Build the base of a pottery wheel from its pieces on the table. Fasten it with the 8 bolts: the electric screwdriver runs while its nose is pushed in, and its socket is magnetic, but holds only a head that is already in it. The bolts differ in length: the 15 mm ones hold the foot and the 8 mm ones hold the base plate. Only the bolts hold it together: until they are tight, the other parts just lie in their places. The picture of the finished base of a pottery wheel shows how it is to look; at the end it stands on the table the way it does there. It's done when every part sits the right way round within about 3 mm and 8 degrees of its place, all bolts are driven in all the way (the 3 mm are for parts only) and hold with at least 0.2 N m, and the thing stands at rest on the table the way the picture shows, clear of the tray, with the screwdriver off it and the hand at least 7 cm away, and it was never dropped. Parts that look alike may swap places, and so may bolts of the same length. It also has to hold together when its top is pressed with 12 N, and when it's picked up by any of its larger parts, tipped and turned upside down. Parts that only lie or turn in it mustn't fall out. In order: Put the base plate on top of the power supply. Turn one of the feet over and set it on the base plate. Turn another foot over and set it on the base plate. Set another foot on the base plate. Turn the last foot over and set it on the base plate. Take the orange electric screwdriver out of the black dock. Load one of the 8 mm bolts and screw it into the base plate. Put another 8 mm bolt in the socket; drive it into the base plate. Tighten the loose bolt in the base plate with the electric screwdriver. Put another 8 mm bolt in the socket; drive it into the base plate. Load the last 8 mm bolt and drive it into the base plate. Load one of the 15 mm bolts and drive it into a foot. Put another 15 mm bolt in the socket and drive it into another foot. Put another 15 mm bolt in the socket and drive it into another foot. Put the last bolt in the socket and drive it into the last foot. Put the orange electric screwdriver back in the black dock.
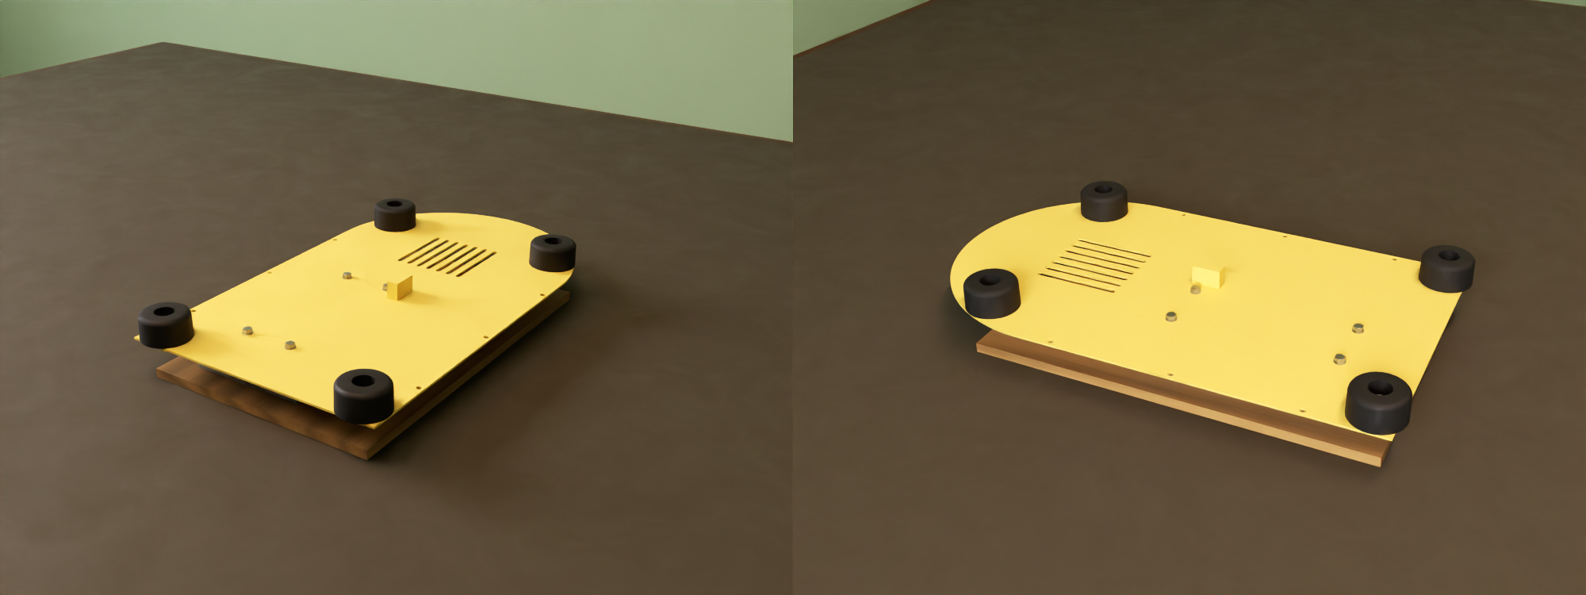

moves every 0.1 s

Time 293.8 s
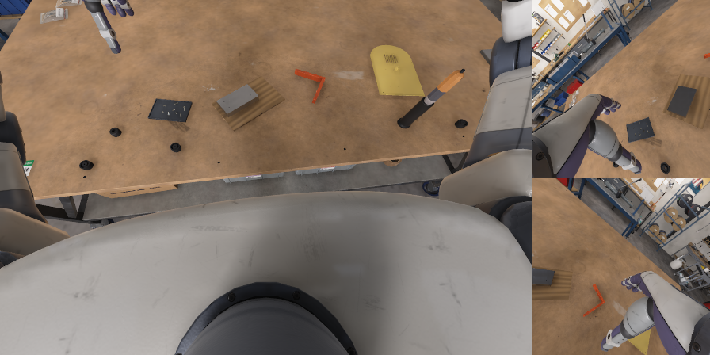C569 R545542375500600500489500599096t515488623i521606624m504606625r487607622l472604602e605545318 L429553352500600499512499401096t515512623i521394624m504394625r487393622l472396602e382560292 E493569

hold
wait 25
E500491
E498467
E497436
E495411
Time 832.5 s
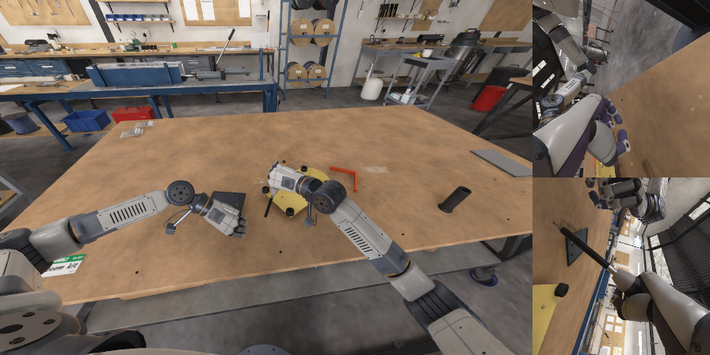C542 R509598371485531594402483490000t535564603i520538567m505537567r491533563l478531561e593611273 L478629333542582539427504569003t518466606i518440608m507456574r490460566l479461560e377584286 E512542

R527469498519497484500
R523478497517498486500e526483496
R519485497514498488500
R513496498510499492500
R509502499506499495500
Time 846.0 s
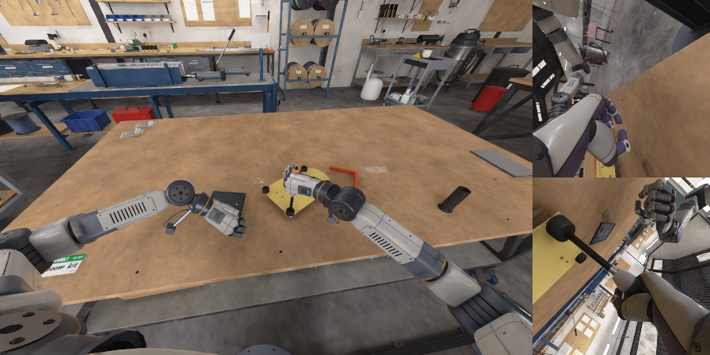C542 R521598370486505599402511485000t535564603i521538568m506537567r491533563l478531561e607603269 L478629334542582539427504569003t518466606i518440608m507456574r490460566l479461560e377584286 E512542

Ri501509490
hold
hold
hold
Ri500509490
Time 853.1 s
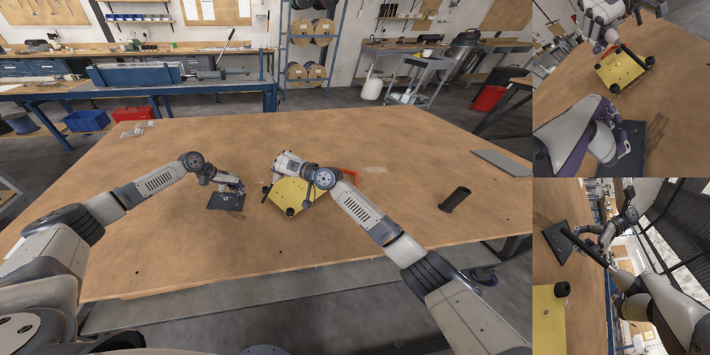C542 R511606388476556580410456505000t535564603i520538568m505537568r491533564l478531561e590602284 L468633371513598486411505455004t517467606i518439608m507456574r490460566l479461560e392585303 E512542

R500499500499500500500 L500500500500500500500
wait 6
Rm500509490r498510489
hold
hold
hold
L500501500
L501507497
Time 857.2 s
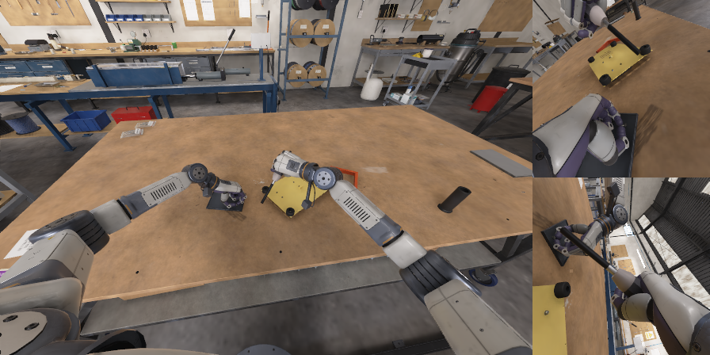C542 R511607388476556579411456505000t535564603i520538567m506537567r491533563l478531561e590601284 L469644369513598486411505455000t518461604i519444607m507456567r490458559l479459554e393589302 E512542

L500500500i500501500
hold
Li500501500
Lt500499500i500502500
hold
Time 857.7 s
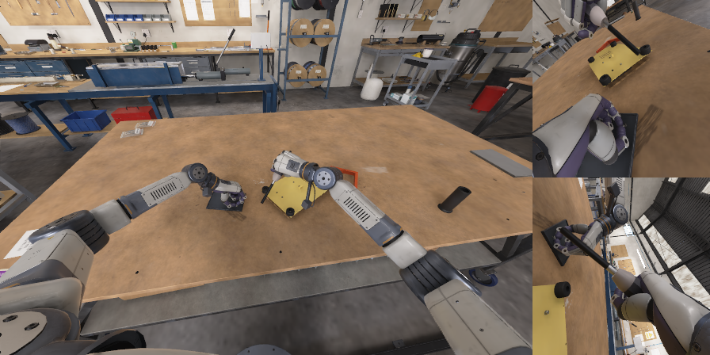C542 R511607388476556579411456505000t535564603i520538567m506537567r491533563l478531561e590601284 L469644369513598486411505455000t518460605i519446607m507456567r490458559l479459554e393589302 E512542

Ri500509490
L500501500t500499500
hold
L500502500
Ri501509490
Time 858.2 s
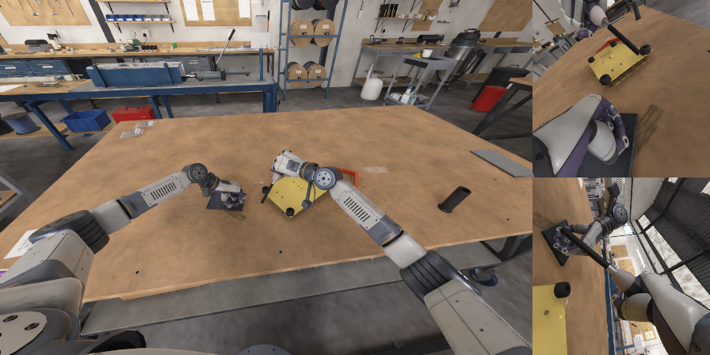C542 R511607388476556579411456505000t535564603i520538568m506537567r491533563l478531561e590602284 L469644369513598486411505455000t518460605i519446607m507456567r490458559l479459554e393589302 E512542

hold
Lt500499500
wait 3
Lt500498500i501502499e502507497
L500500500t500497499i501503498m500500498r499499498l500500499
L500498500500501500500i501504498l500500498
L500496500500506500500t500496499m500500497r500499498
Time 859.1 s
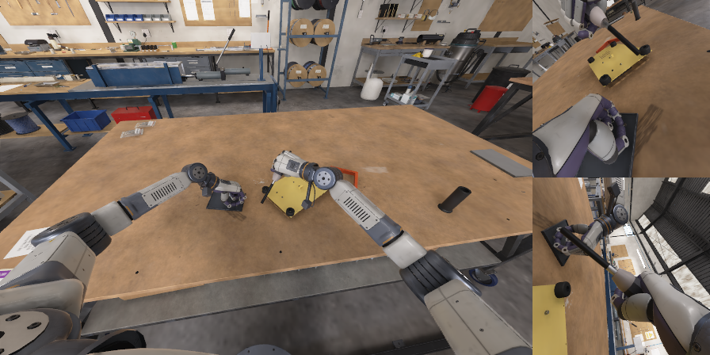C542 R511607388476556579411456505000t535564603i520538568m506537567r491533563l478531561e590601284 L469644369513598486411505455000t518459605i520446607m507456565r490458558l478459553e393591301 E512542

Rl499508486 L500494501500513500500m500499498r500499498l500499498
L500495501500521500500
L500497502500525500500t500496498
Rl500508486 L500498502500528500500
L500498502500529500500
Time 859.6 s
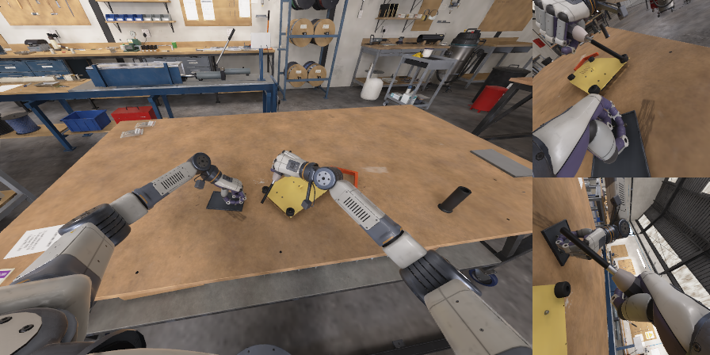C542 R511607388476556579411456505000t535564603i520538568m506537567r491533563l478531561e590601284 L468642369508598483401506488000t518459605i519446607m507455563r490457556l478458551e401591308 E512542

L500498502500529500500
L500499501500529500500
L499500501500529500500m500500499
L499500501500529501500
L500500502500529501500
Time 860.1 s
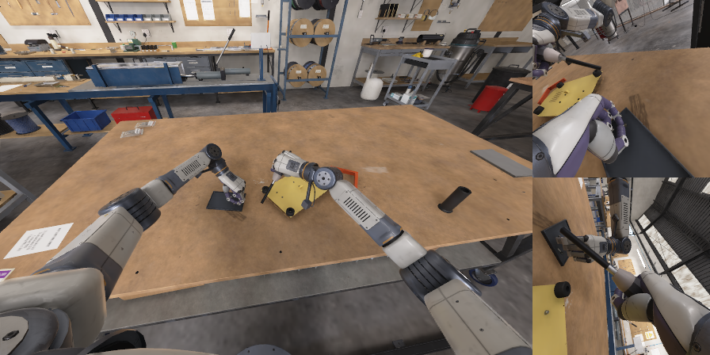C542 R511607388477556579411456505000t535564603i520538568m506537567r491533563l478531561e590601284 L468642370498598482410506542000t518459605i519446607m507455562r490457556l478458551e417588318 E512542

L500500502500528501500
Ri501509490 L500500501500528500500t501496498
L499500501500527500500
Rm499509491 L500502500500522501500
Rl501508486 L500504500500515501500
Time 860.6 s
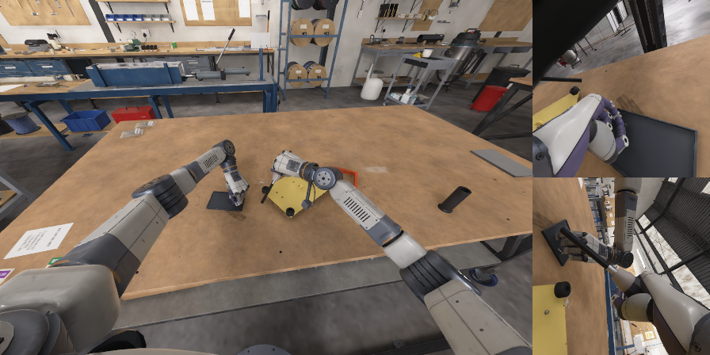C542 R511607388476556579411456505000t535564603i520538568m505537567r491533563l478531561e590601284 L467642371491598484434506575000t518459605i519446607m507455562r490457556l478458551e434583325 E512542

L500505500500508500500
L499505500
L500504500
hold
L500501500
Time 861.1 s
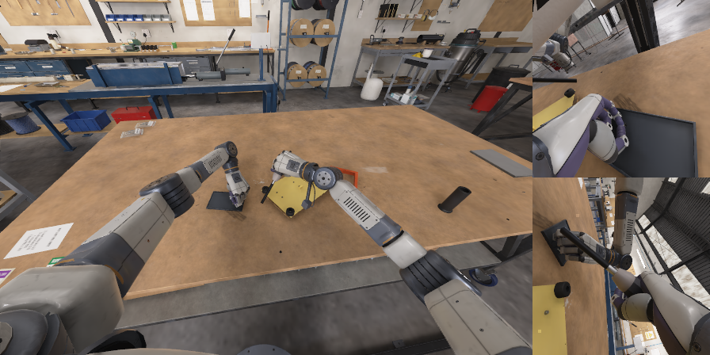C542 R511607388476556579411456505000t535564603i520538568m505537568r491533563l478531561e590601284 L467644371490598485439506579000t518459605i519446607m507455562r490457556l478458551e439582326 E512542

Rm500509490l500508486
hold
Lt500497499i500503499
Lt500499500i500501500
Lt500502500i500498500
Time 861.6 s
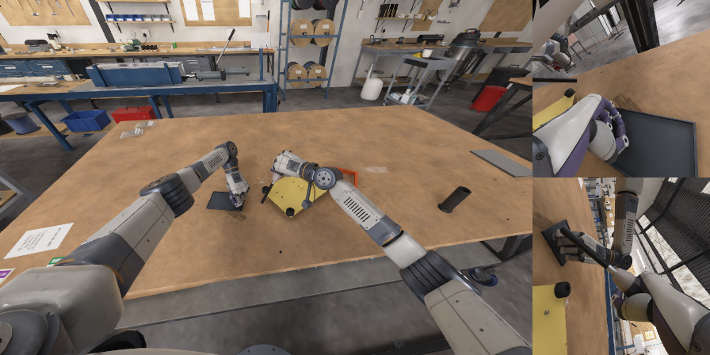C542 R511607388476556579411456505000t535564603i520538568m505537568r491533563l478531561e590601284 L467644371490598485439506579000t518459606i519446608m507455562r490457556l478458551e439582326 E512542

Lt500504500i500496500
Li500496500
L500500500
Lt500503501
Lt500503501
L500499500t500504501i500499500
L500496500t500504501
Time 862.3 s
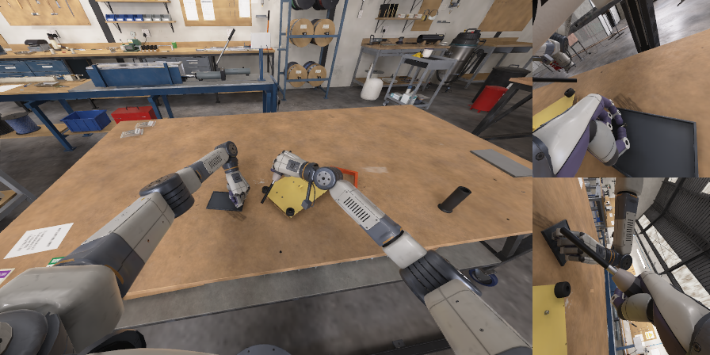C542 R511607388476556579411456505000t535564603i520538568m505537568r491533563l478531561e590601284 L467644371490598485439506579000t518463605i519442608m507455562r490457556l478458551e438582326 E512542

L500490500
L503482502t500501500m500501504r500501502l500501501
L505477503i499499500m500501506r500500504l501502505
L506478504r500501504l500502504
L504484503m500500506r500503505l501502504
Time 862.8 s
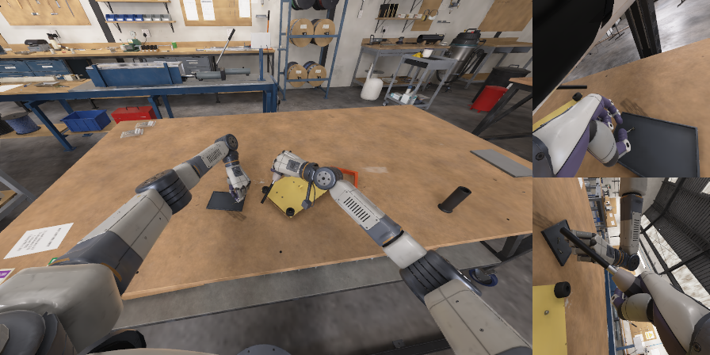C542 R511607388476556579411456505000t535564603i520538568m505537568r491533563l478531561e590601284 L469636372490598485439506579003t518466606i519440608m507456568r490458560l478460554e437579327 E512542

L502492501m499500506r500503504l500501504
Lr500501505l501501504
Ll500500503
Lm500500501r500500502
Lm500500501r500500501
hold
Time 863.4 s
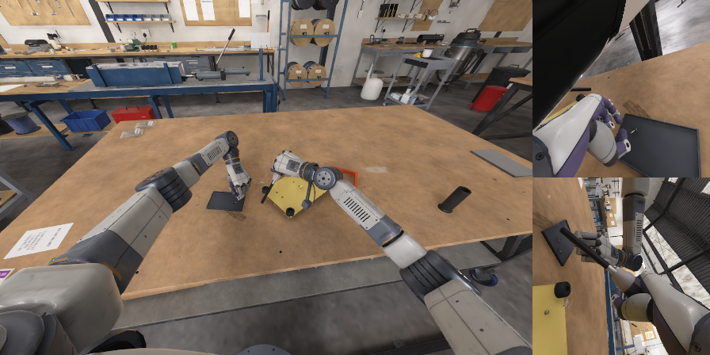C542 R511607388476556579411456505000t535564603i520538568m505537568r491533563l478531561e590601284 L469634372490598485439506579003t518466606i518440608m506456574r490460566l478461559e437578327 E512542

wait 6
Rl499508486
hold
hold
L500499500501499500500e496497501
L500499500501497500500
Rl500508486 L499500500501493501500
L498501499500487501500
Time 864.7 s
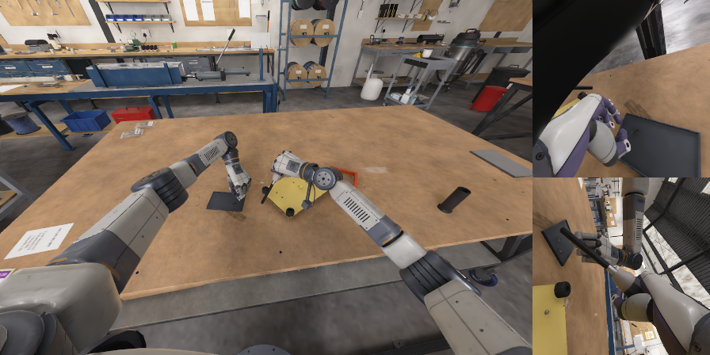C542 R511607388476556579411456505000t535564603i520538568m505537568r491533563l478531561e590602284 L469634373490598485434505575003t518466606i518440608m506456574r490460566l478461559e435578327 E512542

L497500499500481501500
L497499499501476500500
L497500499502472500500
L497500498501471500500
Rl501508486 L497499498501470500500e461509482
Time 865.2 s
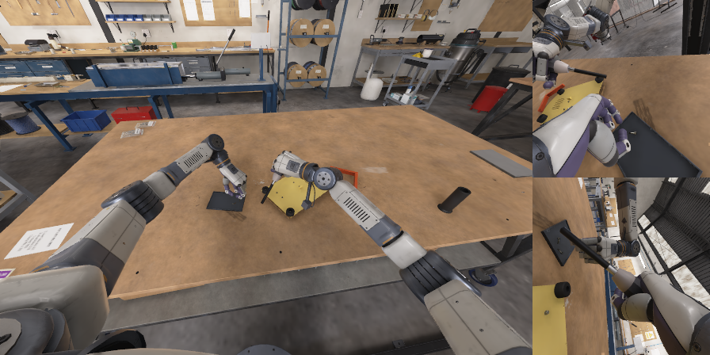C542 R511607388476556579411456505000t535564603i520538568m505537568r491533563l478531561e590602284 L468634372496598483408503540003t518466606i518440608m506456574r490460566l478461559e419584321 E512542

L498499499501471501500
L497500499501471501500
L498500498502471500500
L497500498502470500500
L498500498501470500500
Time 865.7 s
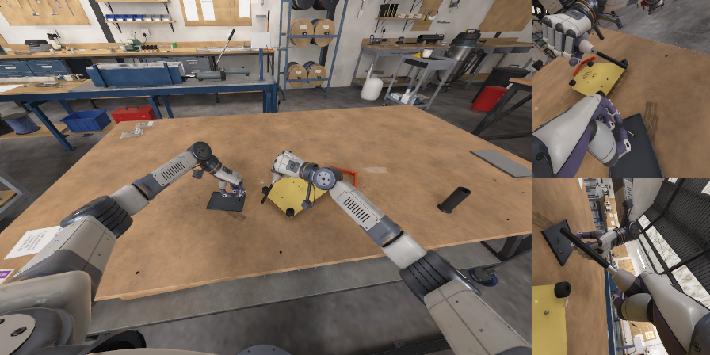C542 R511607388476556579411456505000t535564603i520538568m505537568r491533563l478531561e590602284 L467634371502599485401501490003t518466606i518440608m506456574r490460566l478461559e402587311 E512542

L498500498501470500500e472498481
L498500498501471501500
L498500498502471501500
Rl500508486 L498500498502471501500
L498500498501470501500
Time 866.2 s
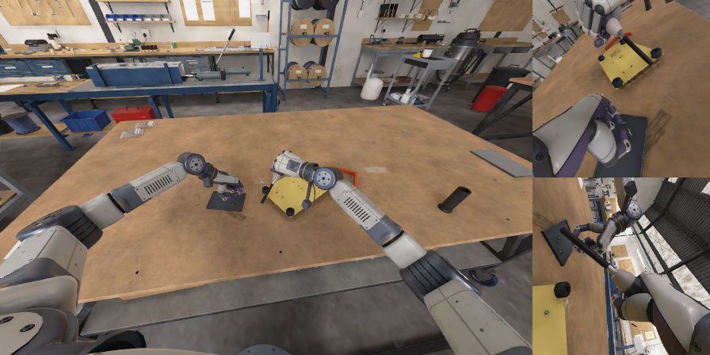C542 R511607388476556579411456505000t535564603i520538568m505537568r491533563l478531561e590602284 L466634371507599489418499443003t518466606i518440608m506456574r490460566l478461559e391585302 E512542

L498500498501470501500
L498499498501470500500
L498499498501471500500
L499499498501471501500
L498500498501471501500
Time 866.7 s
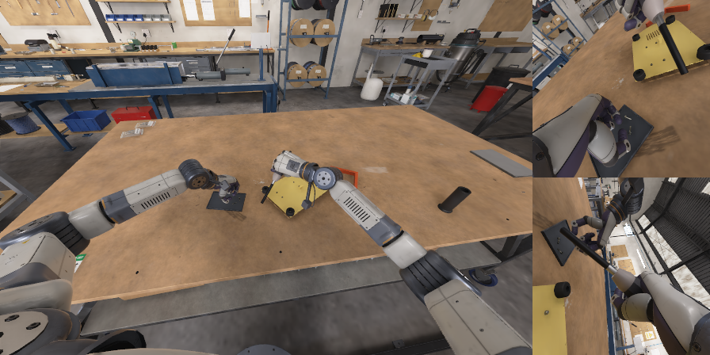C542 R511607388476556579411456505000t535564603i520538568m505537568r491533563l478531561e590602284 L466634370509599494452499412003t518466606i518440608m506456574r490460566l478461559e386585297 E512542

L499500499502470501500
L498500499502470501500
L499499499502470501500
L498500499501471501500e514511507
L499500498501471501500
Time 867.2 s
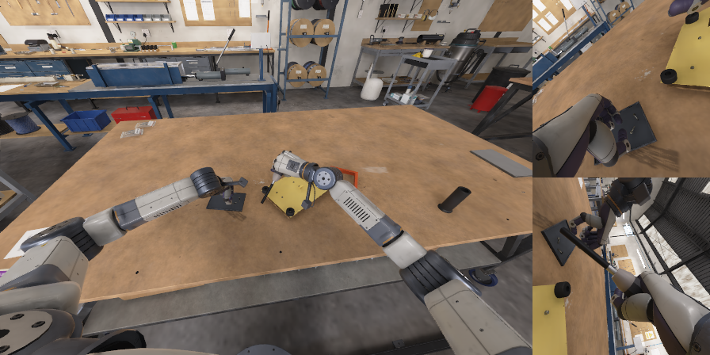C542 R511607388476556579411456505000t535564603i520538568m505537568r491533563l478531561e590601284 L465634370508600502501502400003t518466606i518440608m506456574r490460566l478461559e391591298 E512542

L499500498501470501500
L500500498501471501500
L500500499500475501500
L499500499500479501500
L499500499500485501500
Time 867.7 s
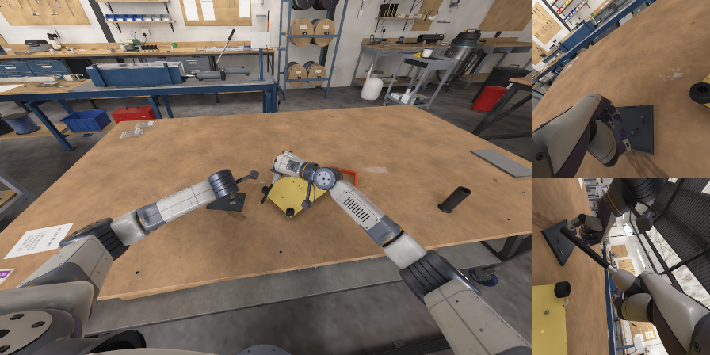C542 R511607388476556579411456505000t535564603i520538568m505537568r491533563l478531561e590601284 L464634369505600507547504412003t518466606i518440608m506456574r490460566l478461559e400598302 E512542

L500500499500491501500
L500500500500496501500
L500500500
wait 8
Rl499508487
hold
hold
hold
hold
Rl500508486
hold
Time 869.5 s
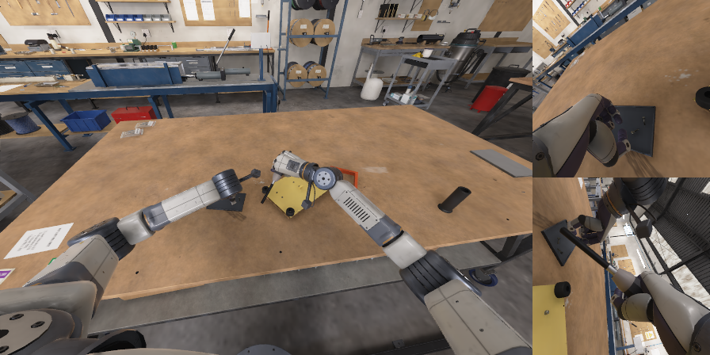C542 R511607388476556579411456505000t535564603i520538568m505537568r491533563l478531561e590602284 L464634369504600507552504415003t518466606i518440608m506456574r490460566l478461559e403599303 E512542

L502506500500498500500
L505514501500495500500
L506521502500495500500e510508501
Rl501508486 L505524502500496500500
L503520501
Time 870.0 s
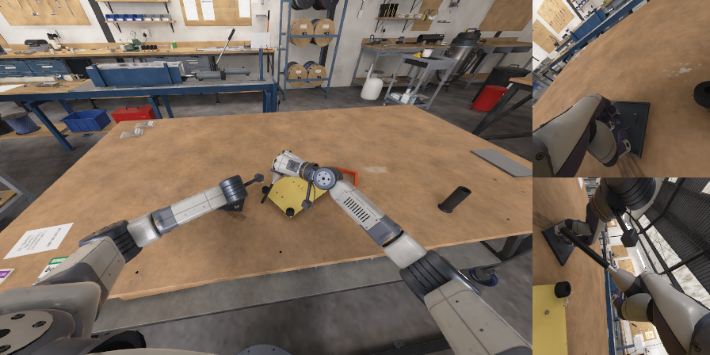C542 R511607388476556579411456505000t535564603i520538568m505537568r491533563l478531561e590601284 L466642370503600507557504418003t518466606i518440608m506456574r490460566l478461559e406602303 E512542

L501513500501499500500
hold
Rl500508486
Lt499501501
hold
hold
Lt499502502
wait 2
L500502499
Rr499510488 Lt499501501
Lt500498499i500503499m500500499r500500498l501500499
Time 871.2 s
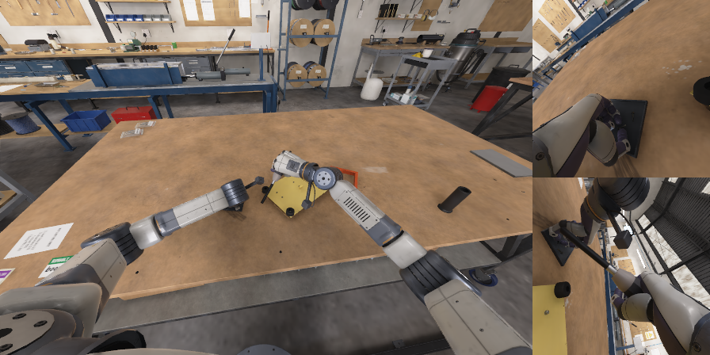C542 R511607388476556579411456505000t535564603i520538568m505537568r491533563l478531561e590601284 L466644370503600508558504418002t518466606i518440608m506456574r490460566l478461559e407603303 E512542

Lt500498499m500500497r500500497l501500497
Lr500500497
L499501500t500499500m500500497r500500497l500500497
Lt500499500m500500497r500500497
Lm500500497l500499498
Rr498510489 L500501500t500499500i500501500m500500497r500499498
Lm500499498l500499499
L500502500i500501500r500499499l500499499
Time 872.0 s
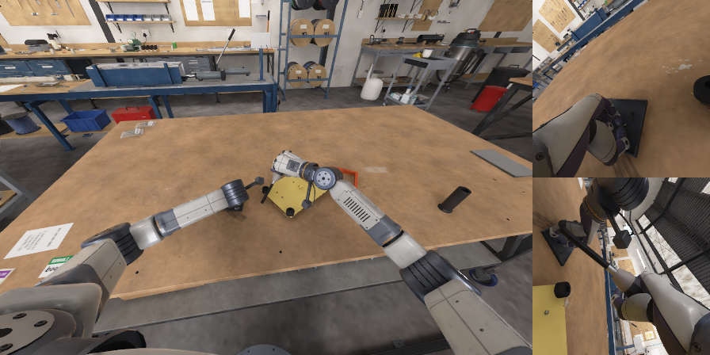C542 R511607388476556579411456505000t535564603i520538568m505537568r491532563l478531561e590601284 L466644370503600508558505418000t518462604i519444607m506456567r490459560l479460554e407603303 E512542

Lt500499501i500501500r500499499
hold
hold
Li500501500
Lt500499500
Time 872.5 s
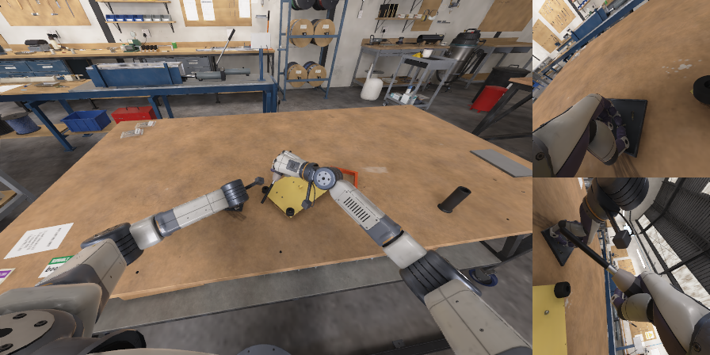C542 R511607388476556579411456505000t535564603i520538568m505537568r490532563l478531561e590601284 L466644370503600508557505418000t518461605i519444606m506456566r490458559l479459554e407603303 E512542

hold
Li500501500
Rr499511489
L500501500
Le527544472
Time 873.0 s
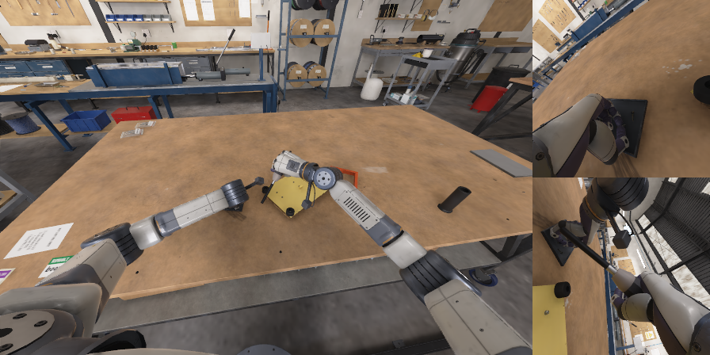C542 R511607388476556579411456505000t535564603i520538568m505537568r491533563l478531561e590602284 L466644370503600508558505418000t518460604i519445606m506456566r490458559l479459554e407603303 E512542

L500500500t500498500i500503500m500500499r500499499l500500499
Rl499508485 L497500498t500497499i501503499m500500498r500499498l500500498
L497492499500499501500m500500497l500499498
L499491500t500496499i500503499r499499498
L498487499m500499498
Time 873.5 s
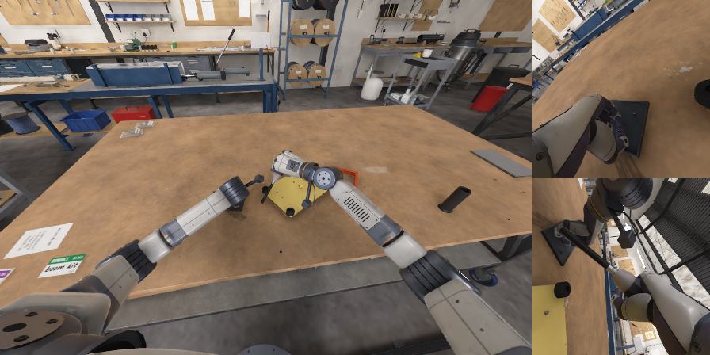C542 R511607388476556579411456505000t535564603i520538568m505537567r491532563l478531561e590601284 L466642370503600507558504418000t518459605i519446607m506456563r490457557l478458552e414614296 E512542

L497482498l500500499
Rl500508485 L495480497i501504498r500500499
L496483496t501496498i501505498
L497489497
hold
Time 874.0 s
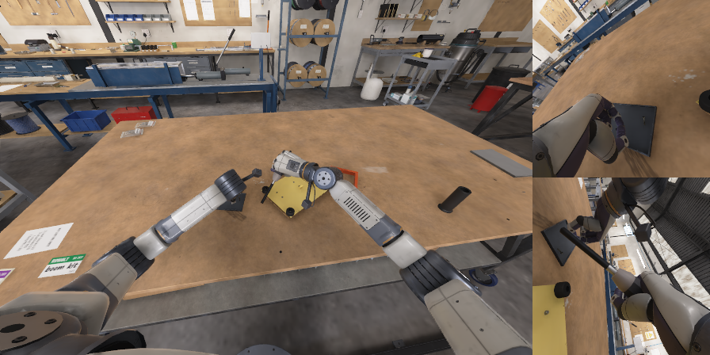C542 R511607388476556579411456505000t535564603i520538568m505537567r491532563l478531561e590601284 L464634369503600507558504418000t518459606i519447607m506455563r490457556l478458551e412612297 E512542

L499498500
hold
Rl501508485
hold
Rr499511490
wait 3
Rl500508486
hold
hold
Rr498510489
hold
hold
L501500499500502500500
L501500498499505501500
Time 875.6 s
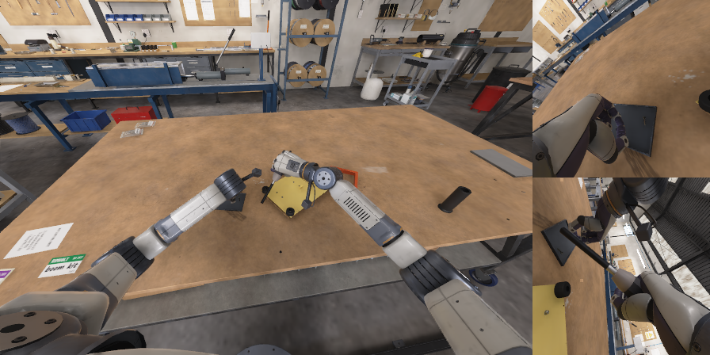C542 R511607388476556579411456505000t535564603i520538568m505537567r491533563l478531561e590601284 L464634369503600507556504417000t518459606i519447608m506455563r490457556l478458551e412612297 E512542

L502500496498511501500
L502500493497517502500
L503500491496522503500e480490497
L504500490495527503500
L505499490495530503500
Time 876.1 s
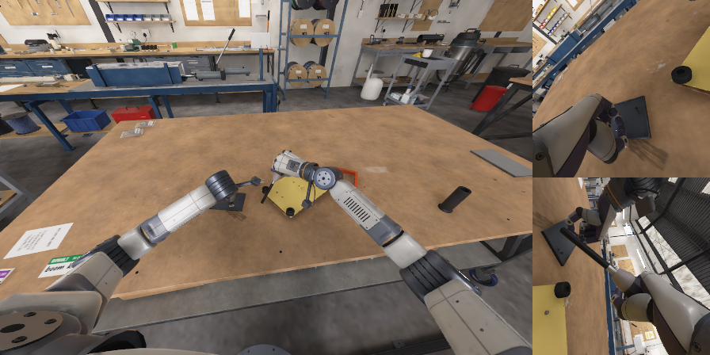C542 R511606388476556579411456505000t535564603i520538568m505537567r491533563l478531561e590601284 L465634365500600500524500403000t518459606i519447608m506455563r490457556l478458551e405608296 E512542

L506499489495530503500
L506500489495530503500
L505500489494530503500
L505499488494530504500
L506499488495530503500
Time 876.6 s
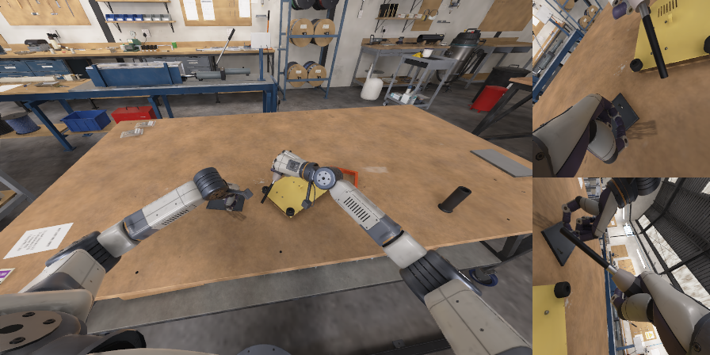C542 R511606388476556579411456505000t535564603i520538568m505537567r491533563l478531561e590601284 L468633359492599493473491404000t518459606i519447608m506455563r490457556l478458551e397602295 E512542

L506500488495530503500
L505500489494530503500
L506500489495530503500
L506500489496530503500
L505500488498530502500
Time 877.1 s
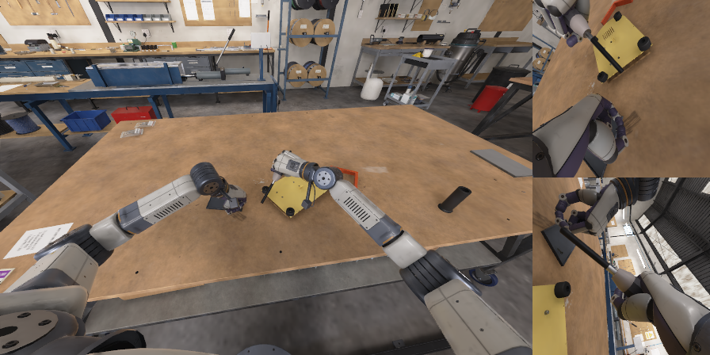C542 R511606388476556579411456505000t535564603i520538568m505537567r491533563l478531561e590601284 L471633353482598492429481432000t518459606i519447608m506455563r490457556l478458551e394597297 E512542

Rr499510489 L504499487501529501500
L504499486505529498500
L504500485508528496500
R498500497 L503500485510528495500
R495502493 L503500485511528494500
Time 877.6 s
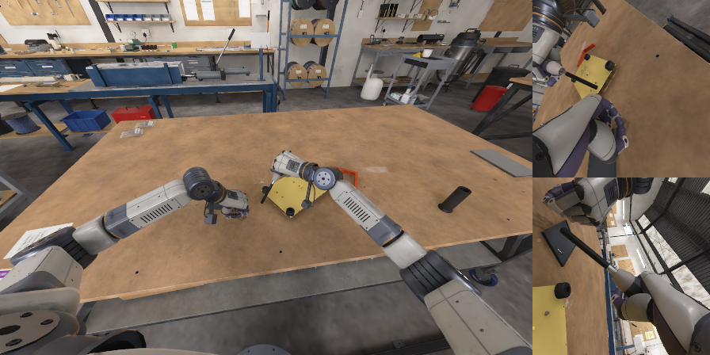C542 R510607387476556579411456505000t535564603i520538568m505537567r491533563l478531561e590602284 L473633347487598512404491472000t518459606i519447608m506455563r490457556l478458551e388594293 E512542

R491505489 L503500486511528493500
R489507486 L503500486511527493500
R488509485 L503500486511527493500
R487509484 L502500486512528493500
R485509483 L502500486512528493500
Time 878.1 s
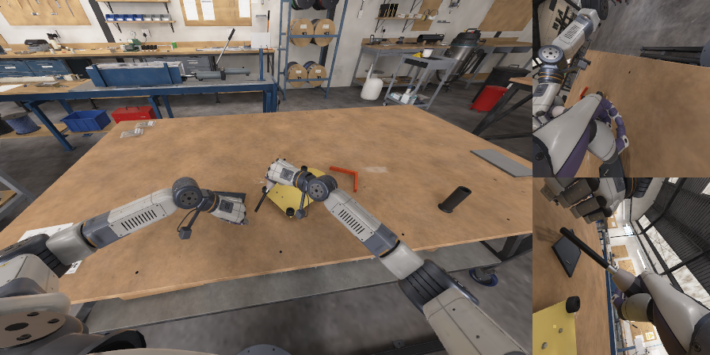C542 R504611381476556580411456505000t535564603i520538568m505537567r491533563l478531561e589606281 L475633340510594532402503519000t518459606i519447608m506455563r490457556l478458551e381590287 E512542

R484510482 L502501486512528493500
R485511482 L502502487511527494500
R487511483 L503503488511527494500
R488511485 L503506490510524494500
R488511486 L502510492508520495500
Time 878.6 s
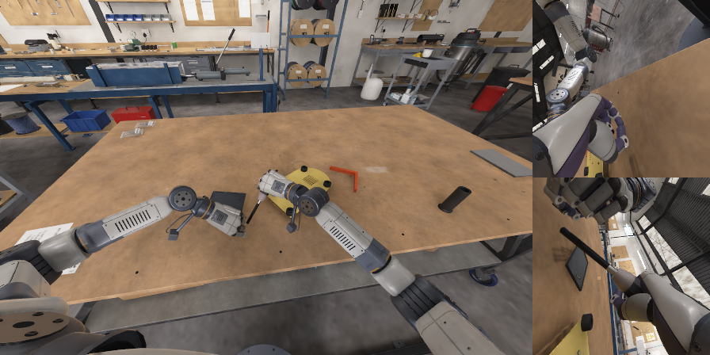C542 R498616372476556580411455505000t535564603i520538568m505537567r491533563l478531561e585613276 L477634335536585539420506560000t518459606i519447608m506455563r490457556l478458551e379590283 E512542

R489509488 L501513494506514497500
R491507490 L501515496503508498500
R493506493 L500513498501504499500
R495505495 L500509499
R497504496
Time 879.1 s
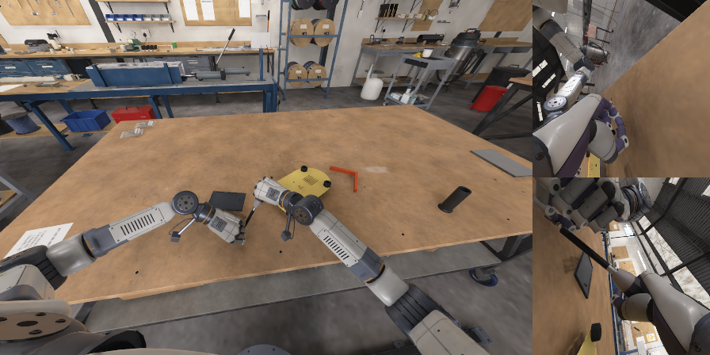C542 R494620369476556580411455505000t535564603i520538568m505537567r491533563l478531561e582617272 L478640333542582538427506569000t518459606i519447608m506455563r490457556l478458551e380593282 E512542

R498502497
R499500498
hold
hold
R500500500
hold
hold
hold
Rl500508487
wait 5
R500499499
R499500498
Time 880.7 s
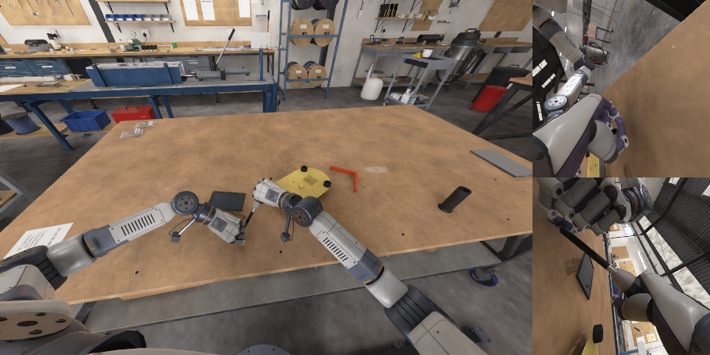C542 R493621368476556579411455505000t535564603i520538568m505537567r491533563l478531561e582618271 L478640333542582538427505568000t518459606i519447608m506455563r490457556l478458551e380594282 E512542

Rl500508486
R499501499
R499501498
R498503497
R497504496
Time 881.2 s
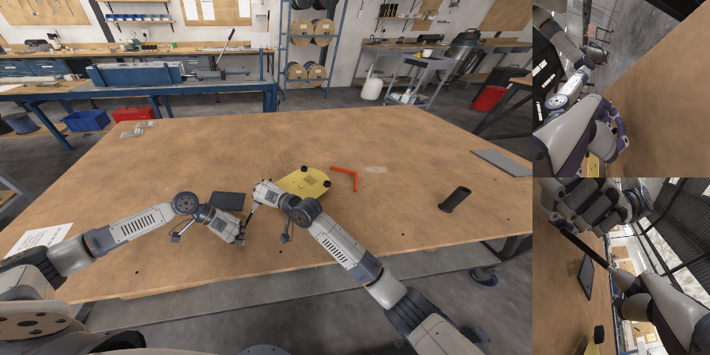C542 R493621367476556580411455505000t535564603i520538568m505537567r491533563l478531561e581618271 L478640333542582538427505568000t519460606i519447607m506455563r490457556l478458551e380594282 E512542

R496505496
R496504496
R496505496
R496505496 L500498502501500500500
R496505496
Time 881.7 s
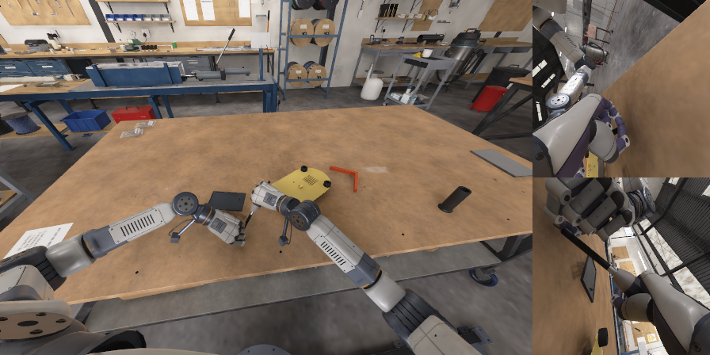C542 R492623366476556579411455505000t535564603i520538568m505537568r491533563l478531561e581619270 L477641333542582538427505569000t520460606i519447607m506455563r490457556l478458551e380593282 E512542

L501497502
hold
Lt499495497
R499500498
R501498499
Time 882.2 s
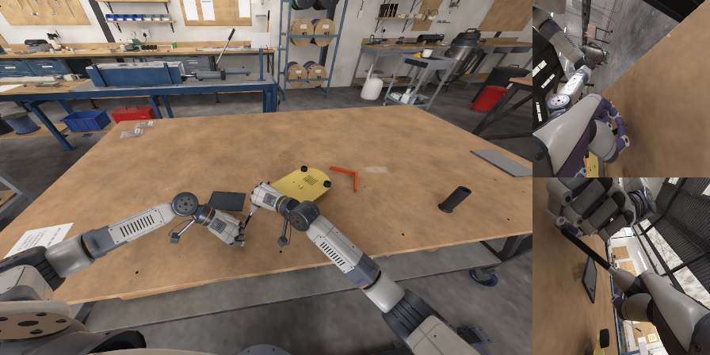C542 R491623366476556579411455505000t535564603i520538568m505537568r491533563l478531561e580620270 L477641333542582538428505569000t519460606i519447607m506455563r490457556l478458551e380593282 E512542

R502497500 L501498503t500498499i500502499
R502498501 Lt500501500i500499500
R501498501 L501498502t501503500i500497500
Li500498500
R501498500 L500498500
